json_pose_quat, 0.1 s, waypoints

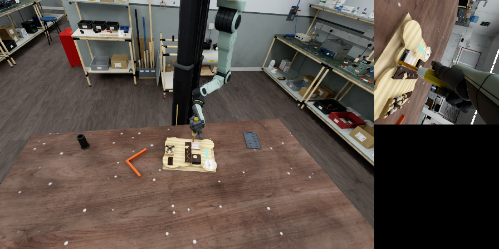R 98 -418 913, -33 -86 -40, 94 -32 -9, 0, tips 80 114 95, 28 41 86, 6 39 70, -16 37 60. Base. Camera 347 -1039 1592, -28 68 -68, 89 45 9
{"arm": {"position": [0.098, -0.418, 0.913], "rotation": [0.289, 0.667, 0.506, -0.464], "gripper": 0.000, "thumb": [0.080, 0.114, 0.095], "index": [0.028, 0.041, 0.086], "middle": [0.006, 0.039, 0.070], "ring": [-0.016, 0.037, 0.060]}, "base": [0.000, 0.000, 0.000]}

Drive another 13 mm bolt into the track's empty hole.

{"arm": {"position": [0.097, -0.418, 0.909], "rotation": [0.288, 0.662, 0.510, -0.468], "thumb": [0.079, 0.114, 0.096], "index": [0.028, 0.041, 0.082], "middle": [0.006, 0.042, 0.068], "ring": [-0.016, 0.042, 0.058]}}
